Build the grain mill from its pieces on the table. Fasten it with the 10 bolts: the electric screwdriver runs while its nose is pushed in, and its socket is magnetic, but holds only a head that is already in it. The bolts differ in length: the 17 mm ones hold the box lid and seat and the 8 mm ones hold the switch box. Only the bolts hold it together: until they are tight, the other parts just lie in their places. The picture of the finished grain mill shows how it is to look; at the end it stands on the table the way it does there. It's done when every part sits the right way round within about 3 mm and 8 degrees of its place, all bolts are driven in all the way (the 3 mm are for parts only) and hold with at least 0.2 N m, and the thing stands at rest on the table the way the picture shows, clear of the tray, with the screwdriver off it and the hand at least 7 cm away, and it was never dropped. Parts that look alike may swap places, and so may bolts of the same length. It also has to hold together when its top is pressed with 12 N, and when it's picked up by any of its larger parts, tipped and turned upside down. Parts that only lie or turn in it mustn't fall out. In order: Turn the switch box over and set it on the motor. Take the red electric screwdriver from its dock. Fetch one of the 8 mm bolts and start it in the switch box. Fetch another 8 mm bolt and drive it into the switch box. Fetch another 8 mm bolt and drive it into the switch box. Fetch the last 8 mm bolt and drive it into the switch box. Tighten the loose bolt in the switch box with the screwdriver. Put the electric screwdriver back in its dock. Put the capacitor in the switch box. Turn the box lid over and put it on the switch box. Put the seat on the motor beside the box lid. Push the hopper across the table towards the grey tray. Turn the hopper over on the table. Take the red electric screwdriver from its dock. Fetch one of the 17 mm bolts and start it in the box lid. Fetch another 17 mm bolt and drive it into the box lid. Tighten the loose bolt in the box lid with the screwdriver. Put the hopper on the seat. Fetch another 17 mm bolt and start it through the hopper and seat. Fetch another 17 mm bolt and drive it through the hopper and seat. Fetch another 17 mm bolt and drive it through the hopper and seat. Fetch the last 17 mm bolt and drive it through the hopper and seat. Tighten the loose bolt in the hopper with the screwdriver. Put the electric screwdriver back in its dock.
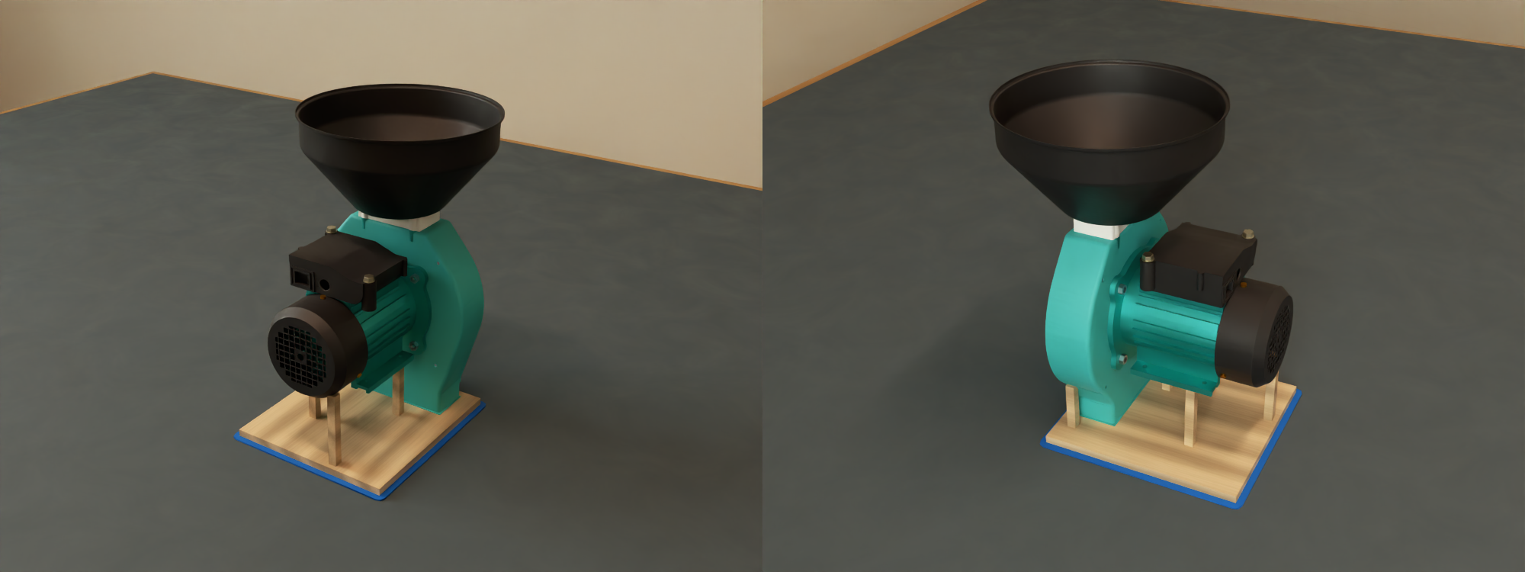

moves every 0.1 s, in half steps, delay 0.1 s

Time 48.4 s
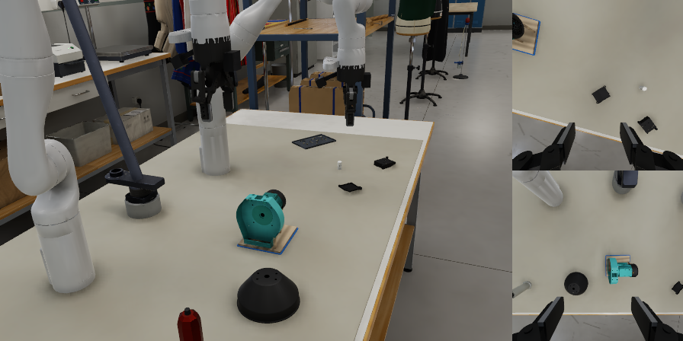C523 R478561474500600500543500590085e402474453 L565594555500600500513500599060e519492615

L558562570499470498500
L557564568499470498500
L559562568499470498500
L562560569500470500500
L562560569500470500500
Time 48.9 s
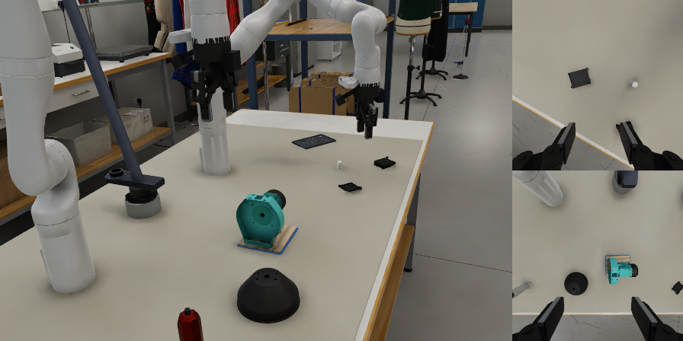C523 R478561474500600500543500590085e402474453 L581611574500600500485500599060e527499622

L561562567499470498500
L559560568499470498500
L556560567502470499500
L551556560502474499500
L539550544499480498500
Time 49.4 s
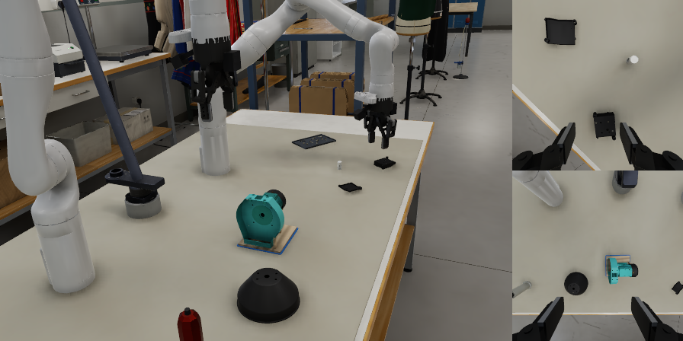C523 R478561474500600500543500590085e402474453 L597627592499600500458499591060e536510628

L526540528499486498500
L512532512
L503518503
hold
hold
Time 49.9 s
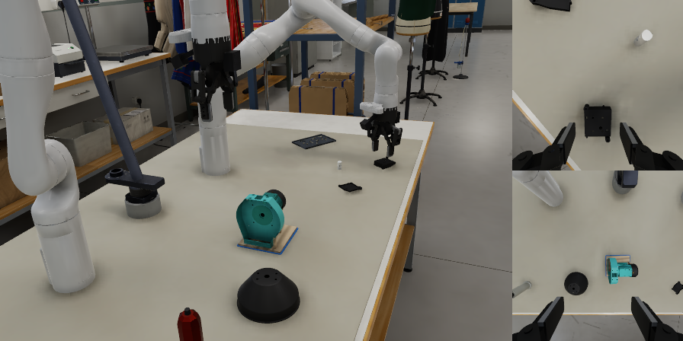C523 R478561474500600500543500590085e402474453 L601635597500600500451500587060e541517631

hold
L500500500
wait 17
L500508500
L500520500
L498534501500498500500
L498540501
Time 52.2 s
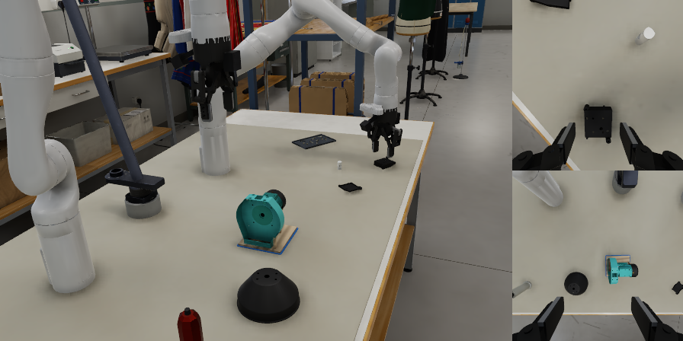C523 R478561474500600500543500590085e402474453 L601637597500600500451500587060e541518631

L500538500
L500530500
L501518502
hold
hold
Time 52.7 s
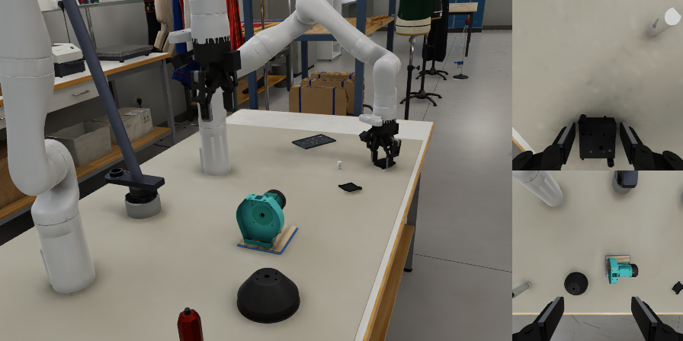C523 R478561474500600500543500590085e402474453 L601646598500600500451500587060e544522631

L500500500500500500460
L500500500500500500460
L500500500500500500460
L500500500500500500460
L500500500500500500490
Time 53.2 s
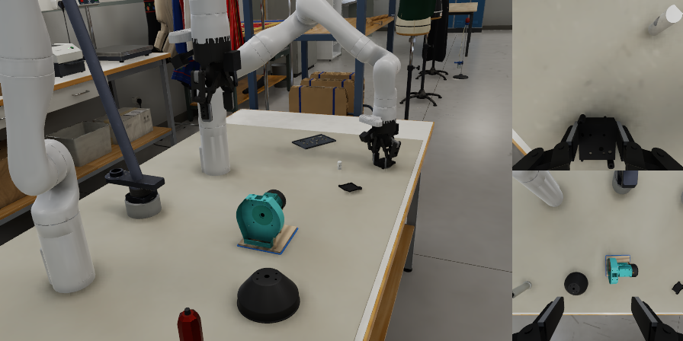C523 R478561474500600500543500590085e402474453 L601646598500600500450500587046e544522631

L500500500500500500490
L500498500500500500490
L500486500
L501472497
L501460497
L499458498
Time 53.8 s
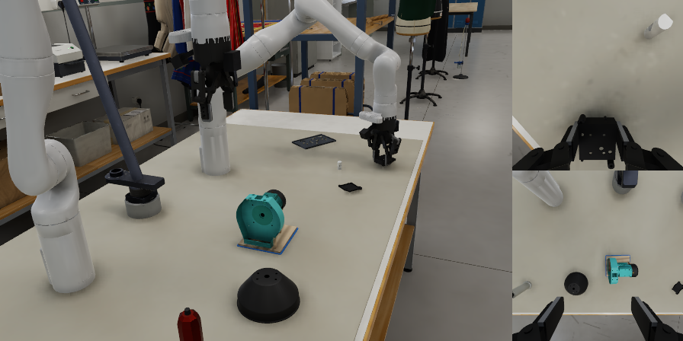C523 R478561474500600500543500590085e402474453 L601642597500600500450500587046e543520631

L502464499e489488505
L502474499
L500490500
L500496500
hold
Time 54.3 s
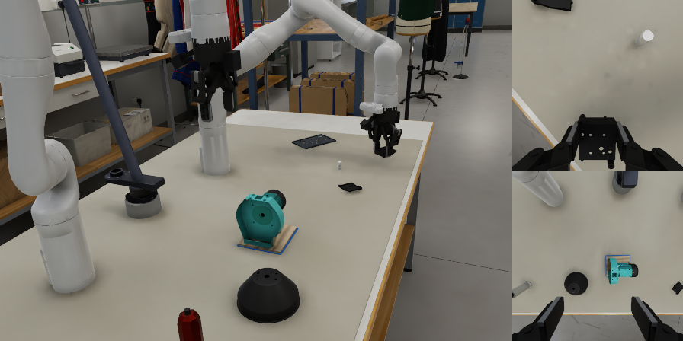C523 R478561474500600500543500590085e402474453 L601635597500600500450500587046e541517631

hold
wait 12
R500498500 L497498497
R504490500504506498500 L490492487495494502500
R509486500509514496500 L481484471489488505500
R517496499519530494500 L468474453483482510500
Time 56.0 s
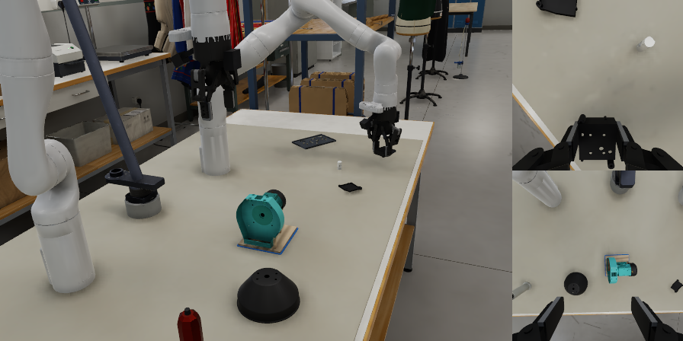C523 R478559474501600502546498589085e402474453 L600634595499600497448502585046e540517631

R523512498527544492500 L458466436476476515500
R527518497534552493500 L451458421472472517500
R528516498537552494500 L447454416471470519500
R527516497536552497500 L444454415471468524500
R527516497538550501471 L443454418472470526500
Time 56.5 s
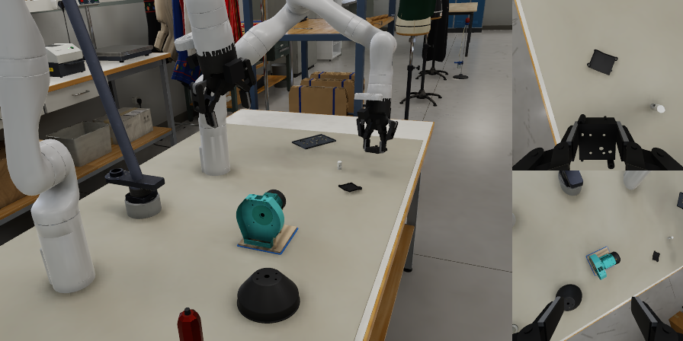C523 R485562473512596525576475560085e398474453 L588624577489596475428510569046e537513634

R527516497540548502500 L443456418472470526500
R528516498542548505500 L446456419473470528500
R528516498543546507500 L447454421474472529500
R528516498544544511500 L446452424475474531500
R526516499545542513500 L444452424475474533500
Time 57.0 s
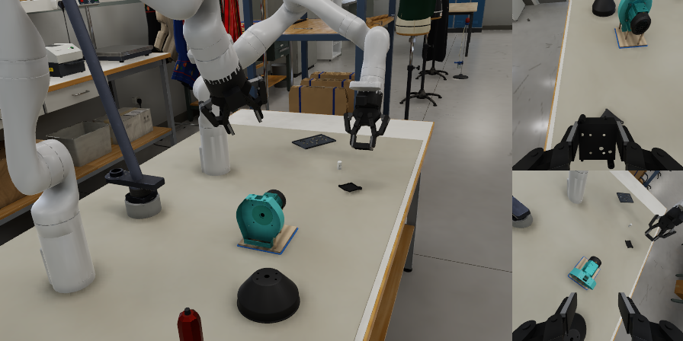C523 R492567473524583550594467511056e400474450 L573613556477583449411503546046e534512638

R526516499546542514500 L443454423474476536500
R526516499548540518500 L444454420474478536500
R526516499548536520500 L449452420477478537500
R528514498547532522500 L449452420478480539500
R527514497548530524500 L446452419478482539500
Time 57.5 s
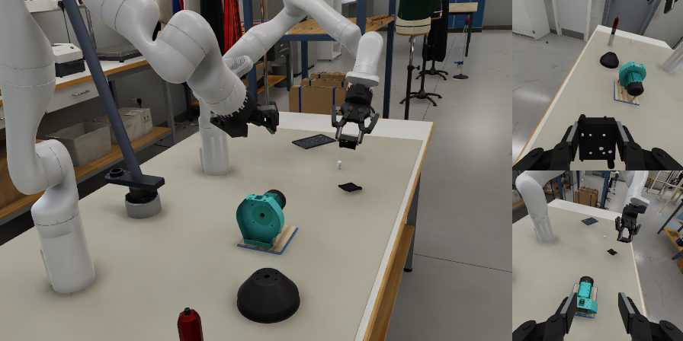C523 R498571473533562571593488467056e410477441 L558601535467561428406480527046e535515642

R526514499550528523500 L447456421478482539500
R526514499551526525500 L446458419479484540500
R524514500552522527500 L446460419480486542500
R524516496553520529500 L446458419481488541500
R524514496553516529500 L448454418481490541500
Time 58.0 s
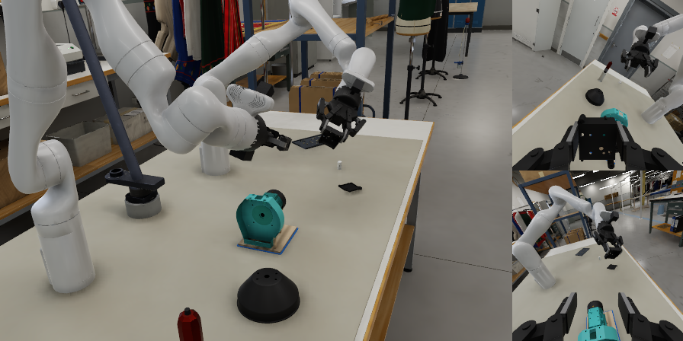C523 R505575472540536585581530449056e425485425 L543589514460533414415451520046e541524642

R525514497552514532500 L449452420480492542500
R525512497552510532500 L449454422480494544500
R526512499551508530500 L449460426483496541500
R526510508541504523500 L454470433487498530500
R524506520529502515500 L463482442491498519500
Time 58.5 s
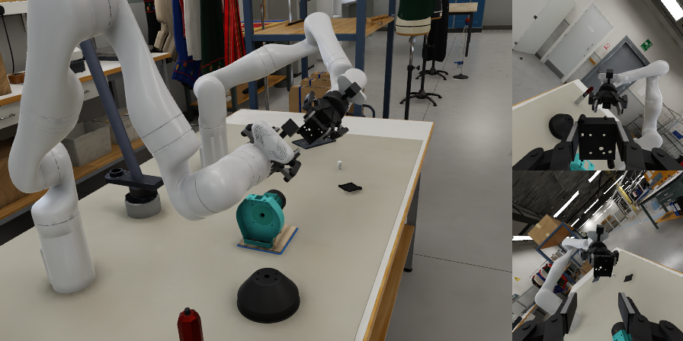C523 R512578471543507590562571465056e441502408 L529578494458504410437427526046e552541637

R520504526515500509500 L474490457493498510500
R513504525 L482496471
R507500515
R502500505500502500500
R500500500 L500500500
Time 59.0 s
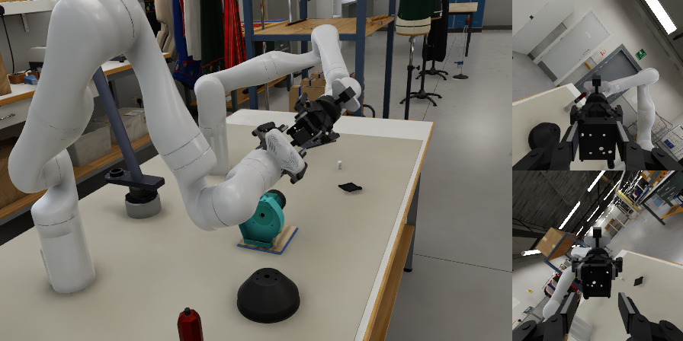C523 R516579476543500590558577473056e448509406 L525576485458498409441424528046e557550631

hold
hold
hold
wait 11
R501500506
R506498517
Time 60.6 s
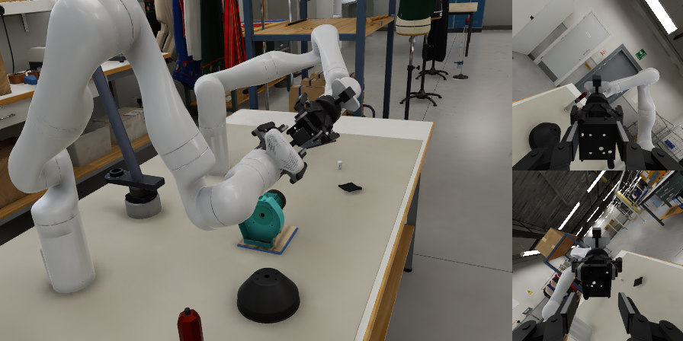C523 R516579476543500590557577472056e447508406 L524576485458499409441424528046e557550631

R509498525
R511498524
R510500522
R508500523
R507500515
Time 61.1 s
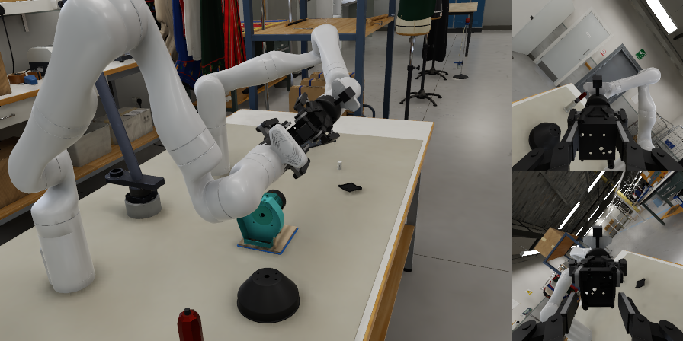C523 R518579482543500590558577472056e449508408 L524576485458499409441424528046e557550631

hold
R501500502
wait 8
R500500500499500498460
R500500500499500498460
R500500500500500500460
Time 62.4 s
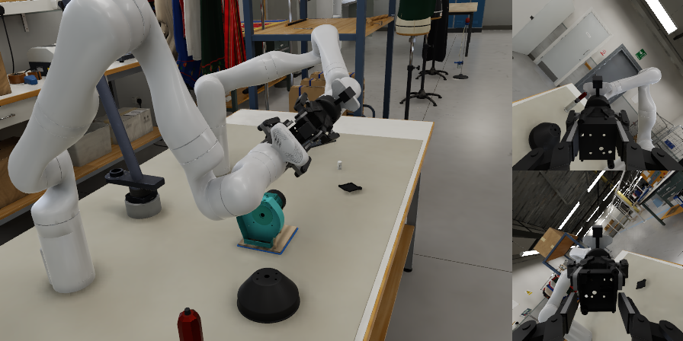C523 R519579483543500590558577472056e450508409 L524576485458499409441424528046e557550631

R498500501500500500460
R500500500500500500490
R500500500500500500490
R501500502500500500490
hold
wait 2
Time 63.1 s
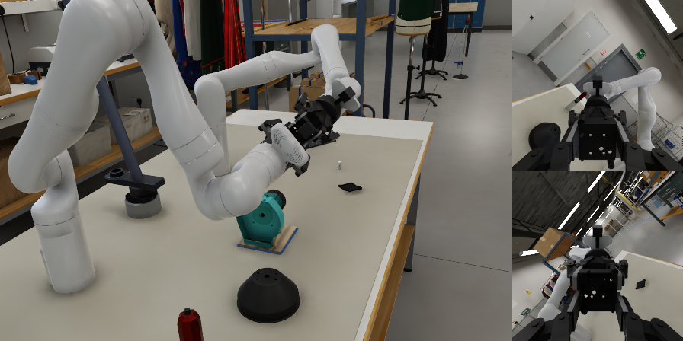C523 R519579483543500590558576472045e450508409 L524576485458499409441424528046e557550631

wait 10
L502500499500500500514
L502500499500500500508
hold
hold
hold
hold
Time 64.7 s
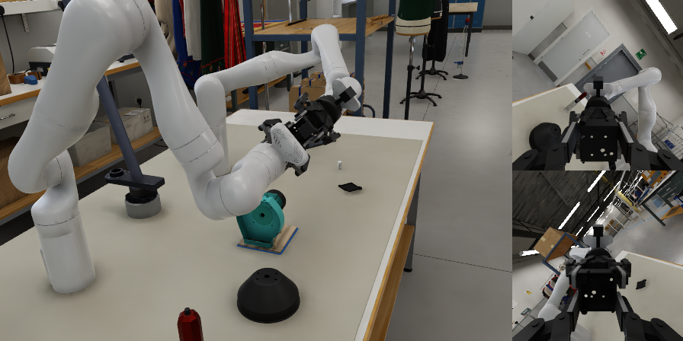C523 R519579484543500590558577472045e450508409 L525576485458499409441424528055e557550631

hold
hold
R499500498 L499500503
R495498489 L507500515
R491500480 L514502531
R487502477497500503500 L521504547503500501500
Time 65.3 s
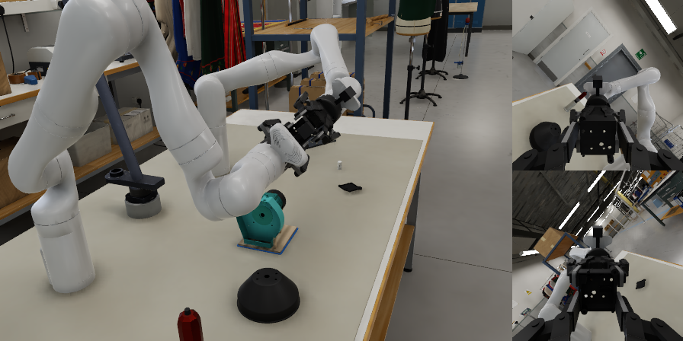C523 R518579482544500590558576472045e450508409 L526576487458499409441424528054e557550632

R484508485493500510500 L523506560504500500500
R482518499481500522500 L527512575512500501500
R480530514471500533500 L526520587519500503500
R479532521464504538500e461422599 L523526590525500502500
R478534519463506539500e463424622 L519530590528500503500
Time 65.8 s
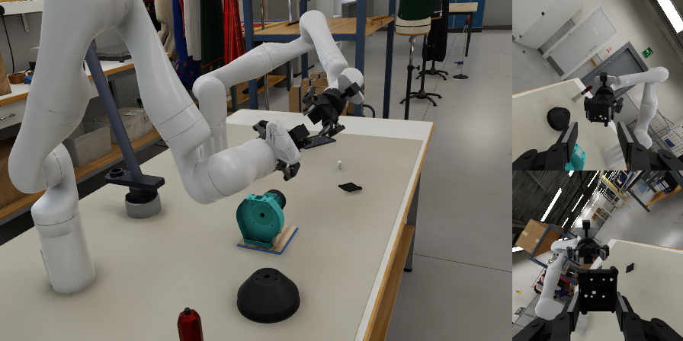C523 R514583481542521588544581460045e444500415 L532579506459507409442421520054e549539645

R479530521465508535500e466436625 L517530587528500503500
R480528520467508535500e467450616 L518530584525500502500
R482526519468508532500e466460605 L518526579525500502500
R485524516470508527500e467470592 L518524573522498501500
R485522516471508524500e468478580 L515522563521498502500
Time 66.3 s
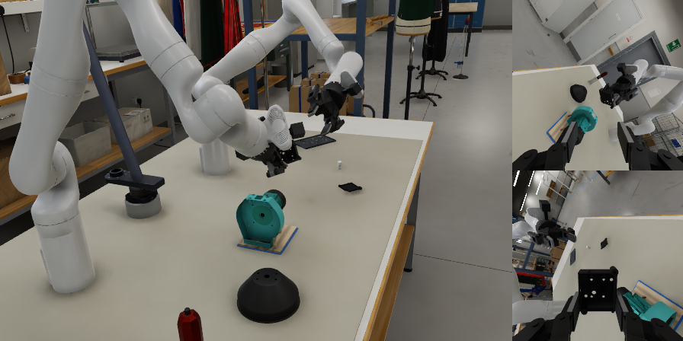C523 R509591486535557574515575435045e436486444 L537586529460527412444417500054e535522652

R484522514474510525500e472482574 L516524561521498502500
R486520513473510523500e472488570 L516522559520498500500
R486520513475510522500e477492565 L516522559518498501500
R487518515474510520500e479496565 L514520555518498501500
R487520515474510520500e484500567 L514520555518498501500
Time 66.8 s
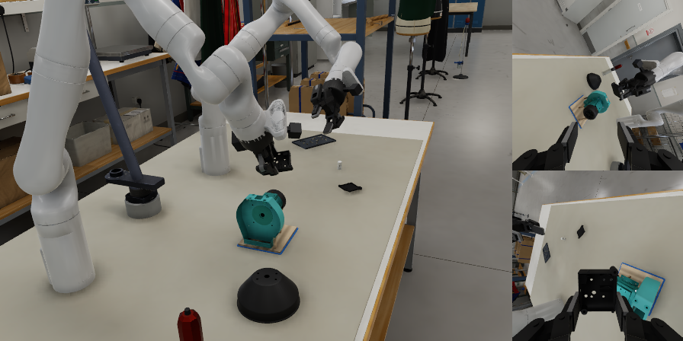C523 R505596490527578556494559420045e429481463 L541592545462541417445418485054e526513653

R485520516474510520500e487504569 L515520557518496501500
R487522515473510519500e491508572 L516520559518496501500
R485522516473510519500e493514578 L513520558518496501500
R485524516470512520500e497522591 L513520562521496502500
R483526516468514521500e500534607 L514522570522494501500
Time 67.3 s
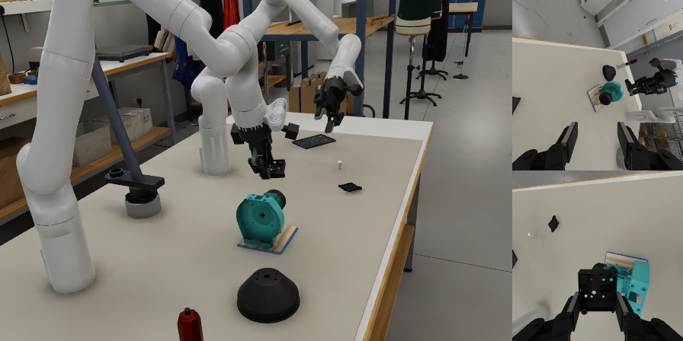C523 R501601494517592534477537410045e426483480 L544597560465553423447421469054e520507653

R483528516466516522500e503546619 L514522575522494501500
R481530517465516520500 L517526580524494500500
R481534517463516521500e508558604 L517530587526492499500
R484534514472512515500 L516532594528490498500
R491532509486504508500 L513532602530490499500
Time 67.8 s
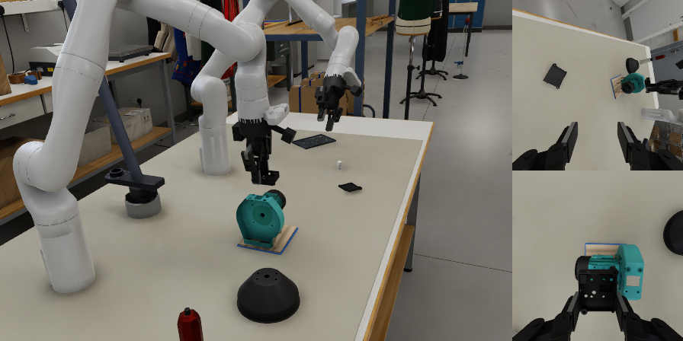C523 R497608498503600504460504409045e425493507 L548603582470569434450430449054e514501652

R496522502495502504500 L511530602530490499500
R498512501499500503500 L509532603530488498500
L506532600529488496500
L500530601531486495460
L493532602531486495500
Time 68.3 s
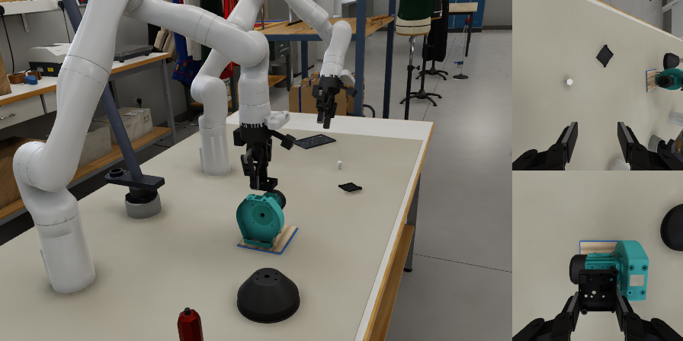C523 R497611499500600500458500409045e427498513 L551611608478584451456447428054e508496650

L485534603529486496500
L480536606529486496500
L480534606528486494500
L481534603528486494500
L478534602530484493500e477488497
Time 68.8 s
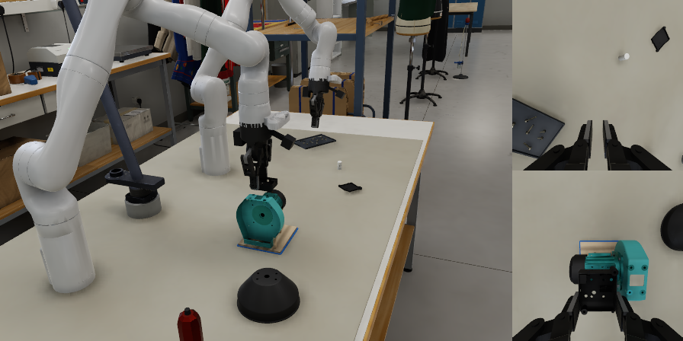C523 R496611499500600500458500409045e427498513 L546621638488596474466471411014e501491648

L477532600529484491500
L477530600526486490500
L477528594525486491500
L480524582523488492500
L485518559516490493500
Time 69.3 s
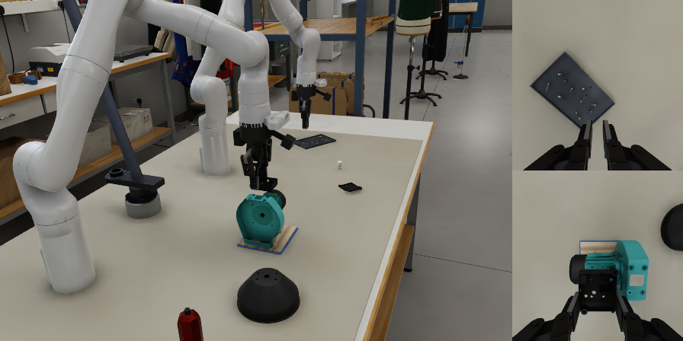C523 R497611499500600500458500409045e427498513 L540629661496600493476492403014e497490649

L491512539511494495500
L496506520507496497500
hold
hold
hold
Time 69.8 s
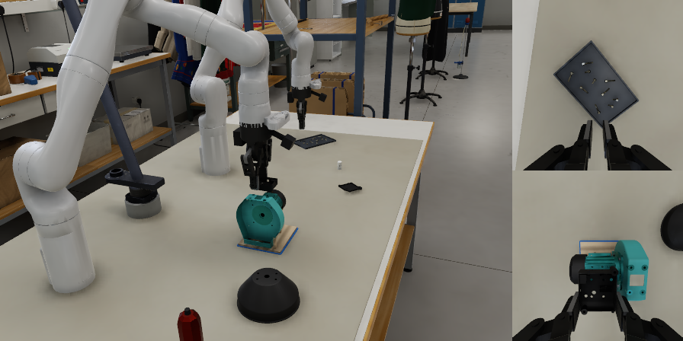C523 R496611499500600500459500409045e427498513 L538631669500600500480500402014e496489649

L500500500
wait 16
R502502499
R507510497
R511518495498500501500
R512522497
R509520500498498501500
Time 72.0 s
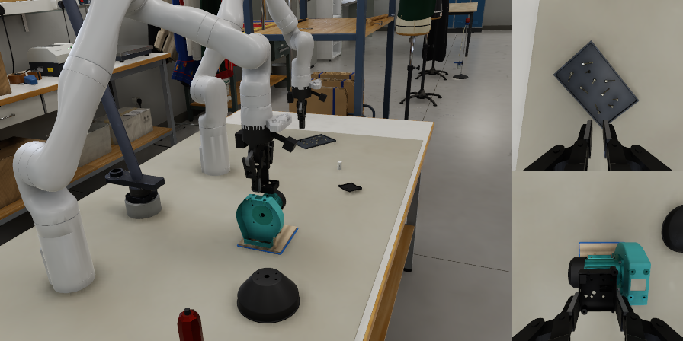C523 R498613498499600499458499409045e429499514 L538631669500600500480500402014e496489649

R504518500
R502512499
hold
R500502500
hold
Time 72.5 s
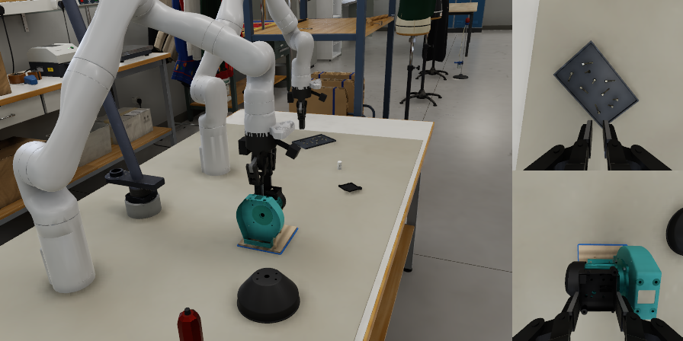C523 R499617498499600498459498409045e432501515 L538631669500600500480500402014e496489649

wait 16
R499502498
hold
R499504498
hold
R500504500
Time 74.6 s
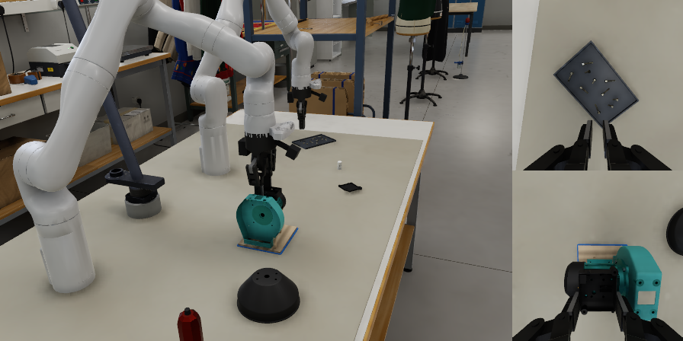C523 R499618498499600499459498409045e432501515 L538631669500600500480500402014e496489649

R500502500
hold
hold
R500502500
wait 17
R500502500500500500515
R500502500500500500507
hold
hold
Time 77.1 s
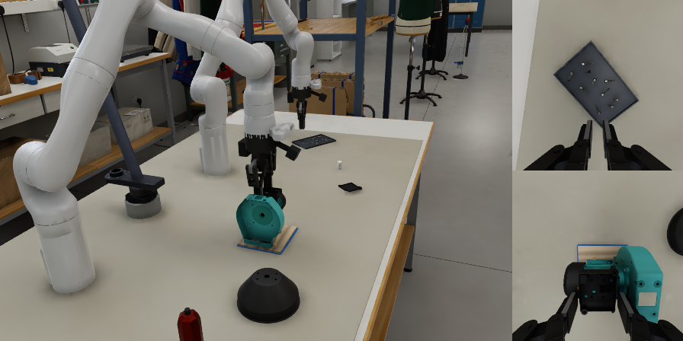C523 R499618498500600499460499409060e432501515 L538631669500600500480500402014e496489649

hold
hold
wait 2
R500498500
R500490500e494500505
R500480500
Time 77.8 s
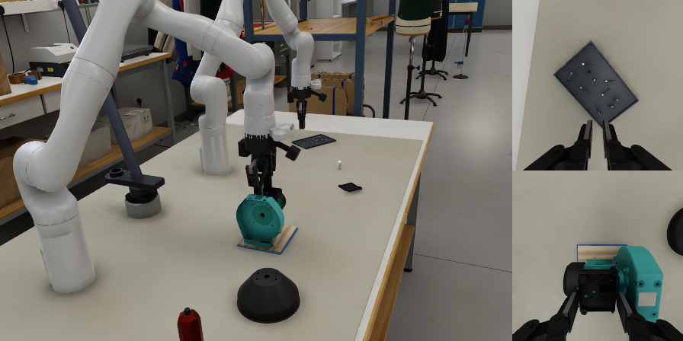C523 R499618498499600498459498409052e432501515 L538631669500600500480500402014e496489649

R498470501
R500466500
R500470500
R500480500
R500490500
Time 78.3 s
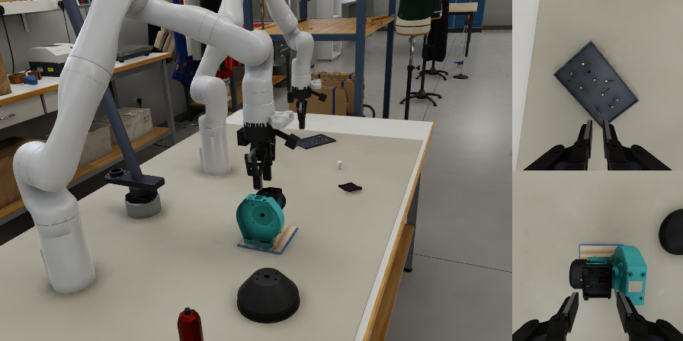C523 R499611498500600499459499409052e429499513 L538631669500600500480500402014e496489649

hold
hold
hold
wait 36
R500494500
R500482496
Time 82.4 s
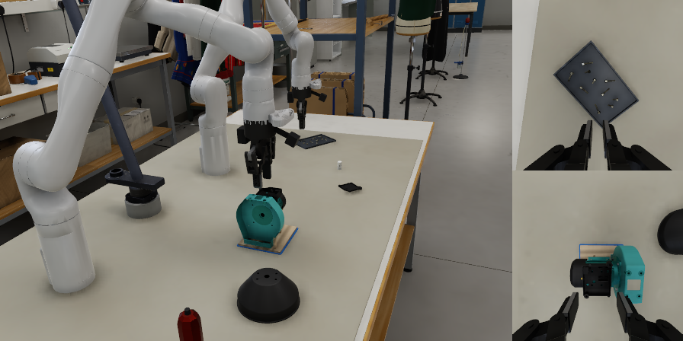C523 R499610498499600499459498409052e429499513 L538631669500600500480500402014e496489649

R497474479
R490476448
R482482416500502500500e496476462
R479484400
R477486396
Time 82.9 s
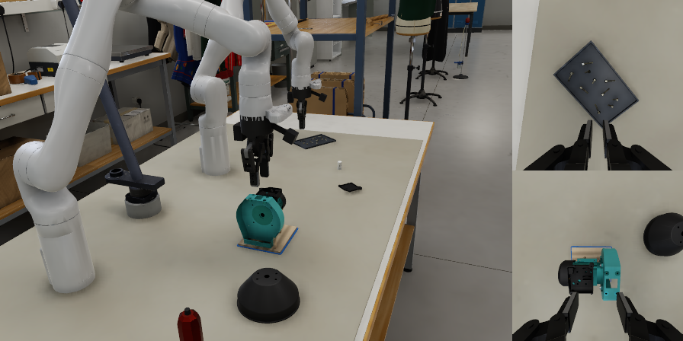C523 R497605488500600498459498409052e427494507 L538631669500600500480500402014e496489649

R476484394
R476484394e505478452
R477484396
R478486398500502500500
R479484395e511488451
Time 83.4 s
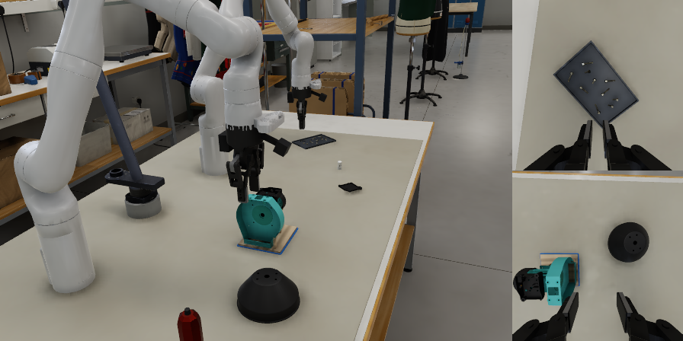C523 R491601460500600499459499409052e428488494 L538631669500600500480500402014e496489649

R479484395
R479482395
R479484395e520496452
R480484393
R480486393
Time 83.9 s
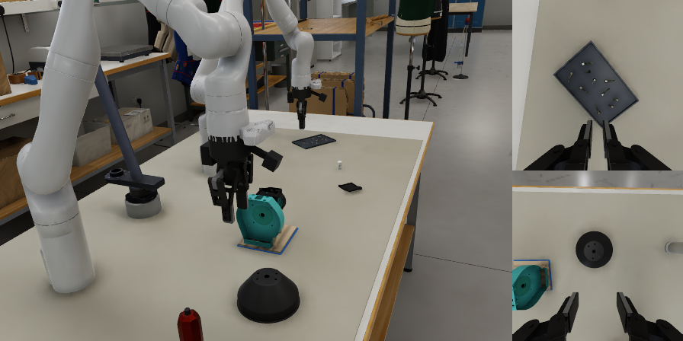C523 R485597432500600499458499409052e431485480 L538631669500600500480500402014e496489649

R481484395500502500500e529506447
R481484395
R480486393
R479486391e536514438
R476484394
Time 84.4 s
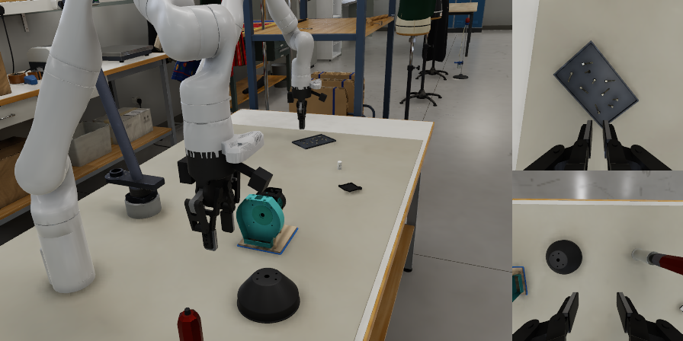C523 R480592404500600499457499410052e438486466 L538631669500600500480500402014e496489649

R476482393
R476486393502502499500
R479492400e529524428
R483500413
R489510437
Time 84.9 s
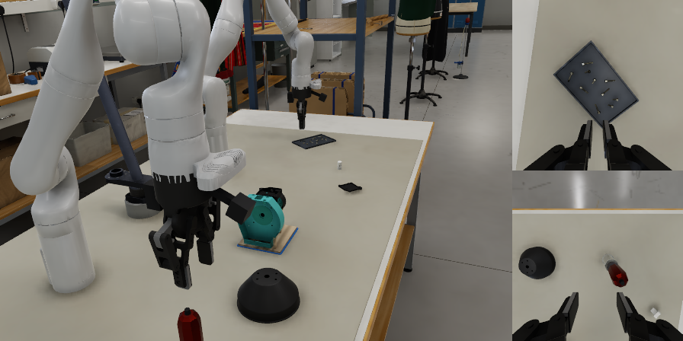C523 R474589376500600500457500410052e446491447 L538631669500600500480500402014e496489649

R493518466
R497518488
R500512500
hold
R501500502
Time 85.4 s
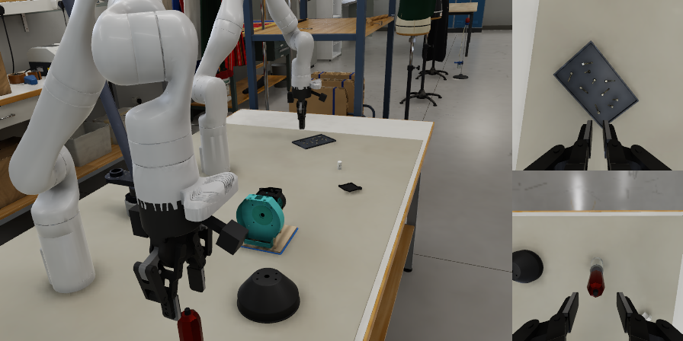C523 R472592367500600500457500410052e449494440 L538631668500600500480500402014e496489649

hold
hold
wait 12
R500500500500498500500
R500504500500486500500
R499508503500474500500
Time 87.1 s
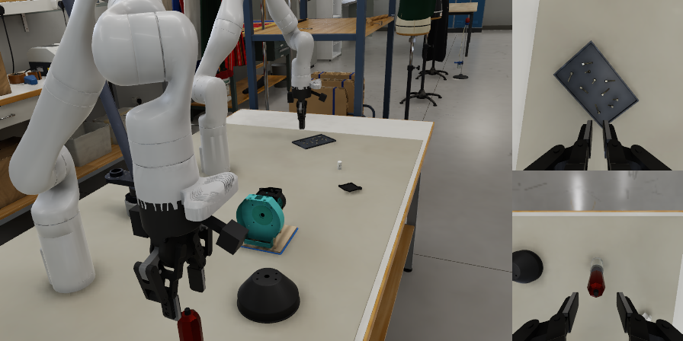C523 R472592367500600500457500410052e449494440 L538631669500600500480500402014e496489649

R497514503500458500500e493496499
R497520503500450500500
R498536505500460500500
R499552503500476500500
R500562500500490500500
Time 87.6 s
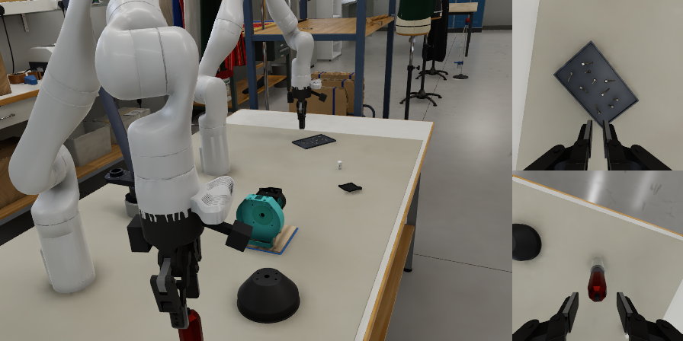C523 R472597368500600500490500401052e447493439 L538631669500600500480500402014e496489649

R499560498
R500546500
R499532503
R498516501
hold
